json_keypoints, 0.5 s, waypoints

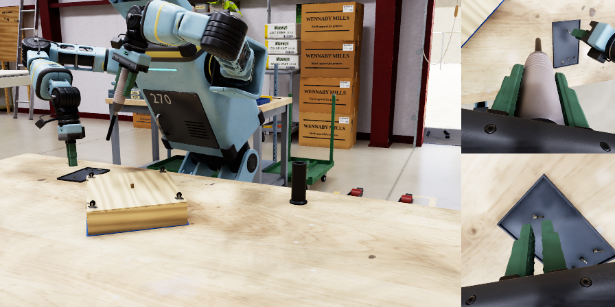R 427 -140 811, 8 16 -98, -29 -94 -17, 10. L 370 57 1049, 18 -29 -94, -4 -96 29, 33. Base. Camera 1254 1145 1168, -77 -60 -22, -61 79 -1
{"right": {"points": [417.2, -158.9, 929.6, 431.1, -126.1, 814.0, 422.3, -154.3, 808.9]}, "left": {"points": [348.3, 91.6, 1161.8, 368.6, 31.1, 1056.7, 370.8, 82.0, 1041.4]}, "base": [0.0, 0.0, 0.000]}

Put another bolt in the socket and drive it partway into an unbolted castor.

{"right": {"points": [422.6, -155.4, 932.6, 424.2, -126.6, 815.2, 426.1, -156.3, 811.7]}, "left": {"points": [348.1, 91.9, 1162.2, 369.2, 47.0, 1052.5, 370.1, 66.7, 1046.5]}}
